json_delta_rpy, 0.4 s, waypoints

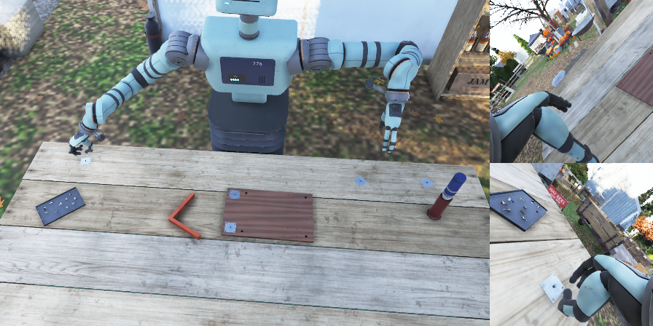R 293 -623 789, 1 -1 -100, 38 -93 1, 6, tips 14 26 90, 15 52 92, 5 37 62. L 377 435 1065, 0 0 -100, -100 0 0, 81, tips 13 10 103, 18 -89 104, 3 -89 105. Base. Camera 1201 86 1905, -63 -6 -77, -9 100 0

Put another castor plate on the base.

{"right": {"position": {"x": 12.0, "y": 2.8, "z": -24.8}, "thumb": {"thumb_x": 0.0, "thumb_y": 0.6, "thumb_z": 0.5}, "index": {"index_x": -0.2, "index_y": -0.2, "index_z": -0.1}, "middle": {"middle_x": 0.0, "middle_y": 0.0, "middle_z": 0.7}}, "left": {"position": {"x": -0.1, "y": 0.1, "z": 0.2}, "rotation": {"roll": -0.1, "pitch": 0.0, "yaw": 0.0}}}
